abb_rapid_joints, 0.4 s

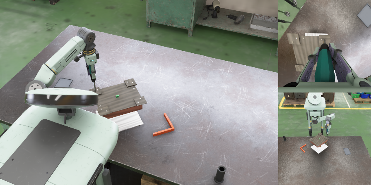R joints -76 115 69 89 64 109 -158, 657 206 326, 1 -1 -100, 70 72 0, 27. Torso joints 615. Base. Camera -470 -560 1448, 67 29 -69, 39 -92 -1
MoveAbsJ [-76.3,114.7,68.5,89.3,63.8,109.1,-158.0], vmax, fine, tool0;
g_MoveTo 26.7;
Set_torso [614.8];
Set_base [0.0,0.0,0.0];

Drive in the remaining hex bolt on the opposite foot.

MoveAbsJ [-76.2,115.6,68.0,88.2,63.2,109.9,-157.7], vmax, fine, tool0;
g_MoveTo 0.3;
